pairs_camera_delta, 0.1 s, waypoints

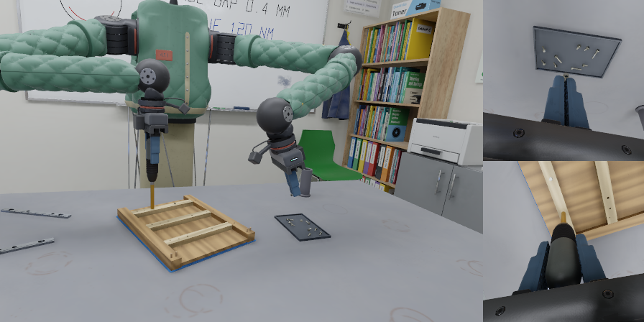R -239 -10 796, -7 97 23, 56 23 -80, 31. L 141 78 782, 30 90 32, -25 -25 94, 2. Camera 362, 7 -97 -23

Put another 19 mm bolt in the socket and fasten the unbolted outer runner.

R: position x=+0 y=+4 z=+1 rotation rx=-0.5 ry=+0.7 rz=+0.1 grip=-30 | L: position x=+0 y=+1 z=+1 rotation rx=+0.0 ry=-0.4 rz=+0.0 grip=-2
